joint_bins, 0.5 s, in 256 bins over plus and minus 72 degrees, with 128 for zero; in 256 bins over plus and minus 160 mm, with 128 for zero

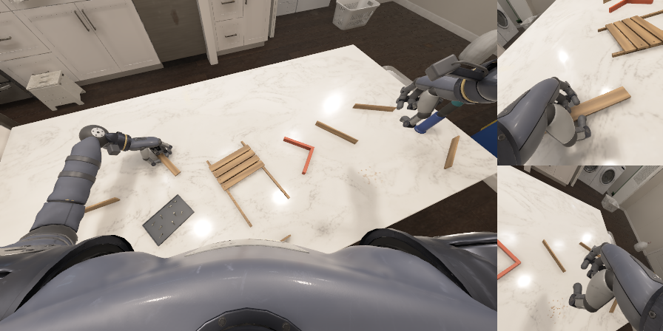R joints -8 77 30 131 67 -89 44, 419 -401 275, 0 0 -100, 98 -21 0, 17, tips 17 25 107, 17 69 108, 7 44 74, -10 40 66, -22 39 59. L joints 11 44 -6 84 85 -80 -41, 460 336 2, -26 -26 -93, -70 71 0, 12, tips 18 -28 106, 17 -65 107, 7 -45 63, -10 -41 57, -22 -42 51. Torso joints 664. Base. Camera 115 -1 596, 46 -1 -89, -2 -100 0

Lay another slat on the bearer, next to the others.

128 128 128 128 128 128 128 45 128 128 128 128 128 128 128 128 128 128 128 128 128 128 128 130 133 131 137 132 122 138 0 128 128 128 128 128 128 128 128 128 128 127 127 128 128 128 128 128 128 128
